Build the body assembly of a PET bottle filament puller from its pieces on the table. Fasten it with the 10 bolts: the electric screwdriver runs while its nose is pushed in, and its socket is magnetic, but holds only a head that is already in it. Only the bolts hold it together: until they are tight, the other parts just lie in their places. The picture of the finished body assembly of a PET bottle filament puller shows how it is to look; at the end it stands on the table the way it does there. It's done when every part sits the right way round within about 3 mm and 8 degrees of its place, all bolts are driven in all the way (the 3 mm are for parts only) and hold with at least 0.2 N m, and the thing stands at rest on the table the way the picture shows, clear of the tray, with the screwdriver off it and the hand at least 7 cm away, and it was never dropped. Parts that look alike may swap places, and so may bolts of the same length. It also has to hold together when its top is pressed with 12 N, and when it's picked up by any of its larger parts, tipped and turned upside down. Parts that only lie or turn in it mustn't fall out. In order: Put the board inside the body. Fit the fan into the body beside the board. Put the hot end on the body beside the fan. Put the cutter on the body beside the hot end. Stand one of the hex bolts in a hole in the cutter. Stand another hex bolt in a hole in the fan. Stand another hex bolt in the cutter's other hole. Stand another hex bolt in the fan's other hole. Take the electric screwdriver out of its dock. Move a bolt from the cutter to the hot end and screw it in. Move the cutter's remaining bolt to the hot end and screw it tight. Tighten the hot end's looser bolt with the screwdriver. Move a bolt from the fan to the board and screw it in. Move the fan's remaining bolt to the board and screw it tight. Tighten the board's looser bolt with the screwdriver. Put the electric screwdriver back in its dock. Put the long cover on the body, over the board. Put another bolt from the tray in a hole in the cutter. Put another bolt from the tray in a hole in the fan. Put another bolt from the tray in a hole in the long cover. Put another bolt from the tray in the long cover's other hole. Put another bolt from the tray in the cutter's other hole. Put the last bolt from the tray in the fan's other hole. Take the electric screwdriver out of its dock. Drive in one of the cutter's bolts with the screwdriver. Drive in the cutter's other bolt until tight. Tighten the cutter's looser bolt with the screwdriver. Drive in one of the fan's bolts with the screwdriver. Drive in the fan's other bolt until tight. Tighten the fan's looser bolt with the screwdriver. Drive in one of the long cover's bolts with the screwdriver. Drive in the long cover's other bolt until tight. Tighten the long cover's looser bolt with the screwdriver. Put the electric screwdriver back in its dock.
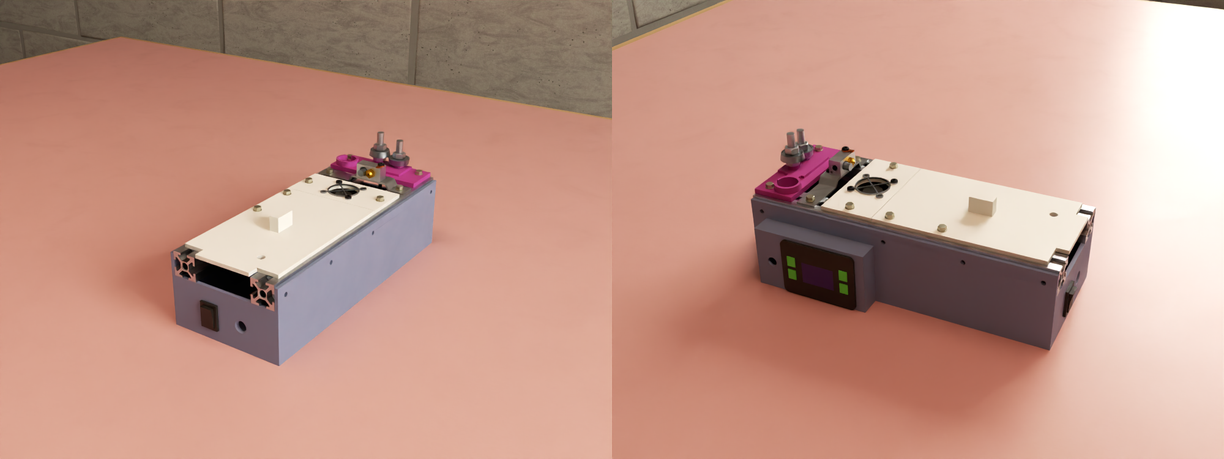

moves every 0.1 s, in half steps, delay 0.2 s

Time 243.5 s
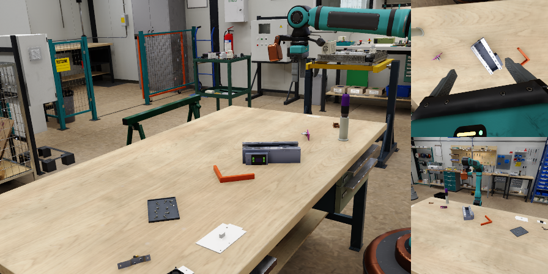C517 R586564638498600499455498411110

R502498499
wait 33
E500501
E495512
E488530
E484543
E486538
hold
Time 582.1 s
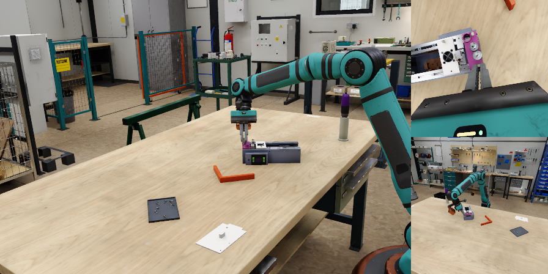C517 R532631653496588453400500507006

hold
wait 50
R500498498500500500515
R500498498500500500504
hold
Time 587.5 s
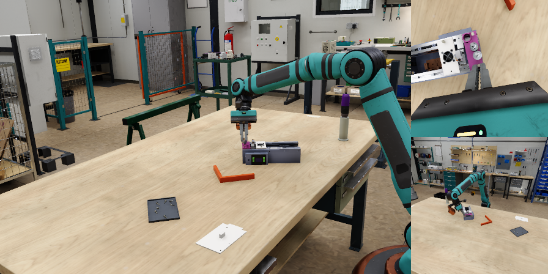C517 R532631653496588453400500507008

hold
R502496498
R502480498
R502454498
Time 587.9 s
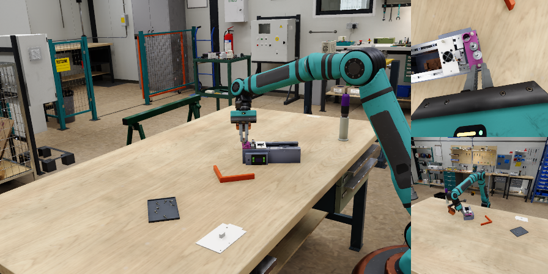C517 R532631654496588453400500507010

R491434485498488506500
R477428466497472512500
R460442434493450522500
R447460406492434530500
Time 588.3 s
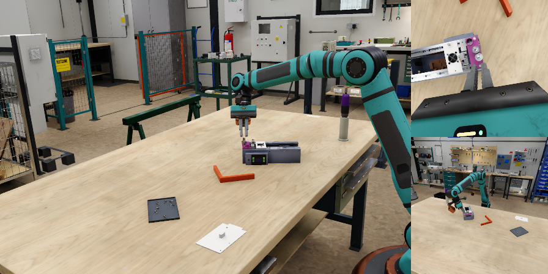C517 R532624653496588452400498503010

R440480388490422535500
R439494384489418539500
R441504386485418542500
R440510385486418542504
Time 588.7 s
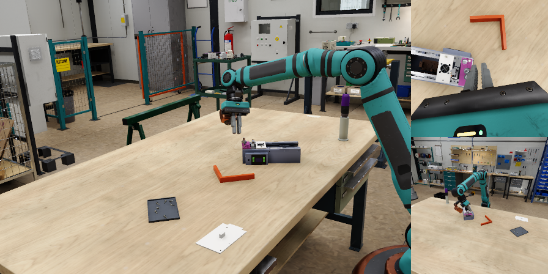C517 R523617637501586448408480465010

R438512384483418543500
R435512383483420543500
R435512383480420543500
R435514382479420544497
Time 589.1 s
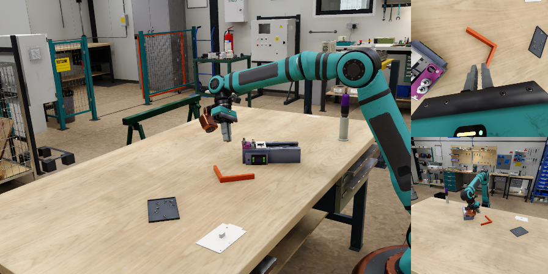C517 R512619617507582443444456430010

R434514383478422545500
R435514384477422545500
R438514384477424546500
R438516383475424546500
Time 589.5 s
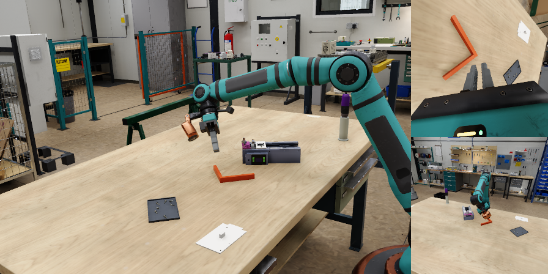C517 R501622597514578439495439421011

R438514382473424546500
R436512385471424547500
R435514384469424547500
R437514382468426547500
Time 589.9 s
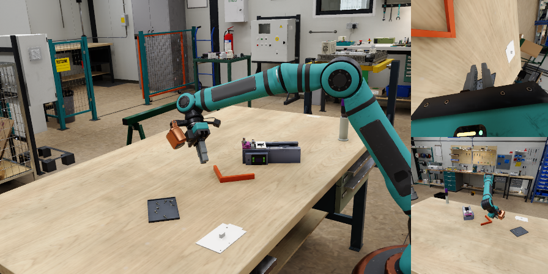C517 R490624577522574437546435440011

R436514383467426545500
R434514385466428547500
R436514386464428545500
R437516389463430545500
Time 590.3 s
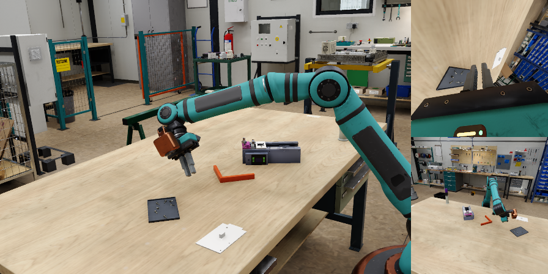C517 R479627557530570436582447481011

R438516391461432545500
R439520397459434544500
R446526407462440540500
R455536418466448535500
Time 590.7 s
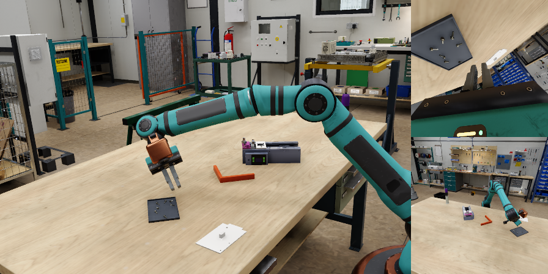C517 R467631537539566436592473528011

R471542440475462524500
R486544464
R495534485494492506500
hold
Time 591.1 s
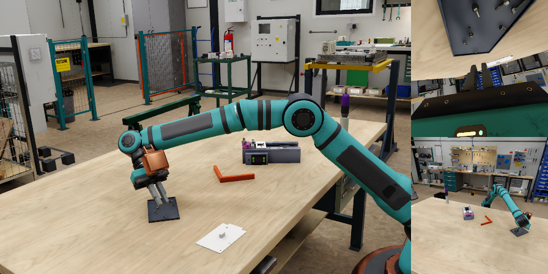C517 R459637524545562436582498557011

hold
hold
hold
hold
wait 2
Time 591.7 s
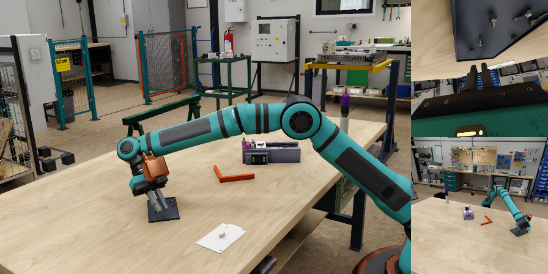C517 R459641523546562436581500558011

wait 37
R504504501500498500500
R509516504498490499500
R511524505498488499500
R509524504500490500500
R506514502
hold
